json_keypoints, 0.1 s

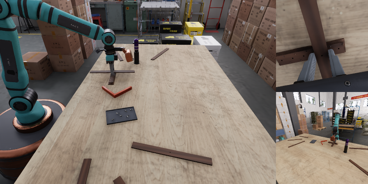R 685 31 44, 0 0 -100, 13 99 0, 28. Base. Camera 731 -994 572, 10 81 -58, 99 -13 -1
{"arm": {"points": [684.2, 31.0, 163.9, 681.7, 7.2, 43.9, 687.8, 55.1, 43.9]}, "base": [0.0, 0.0, 0.000]}

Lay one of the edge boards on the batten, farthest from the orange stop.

{"arm": {"points": [687.4, 49.0, 159.6, 685.1, 26.6, 39.6, 690.8, 71.6, 39.7]}}
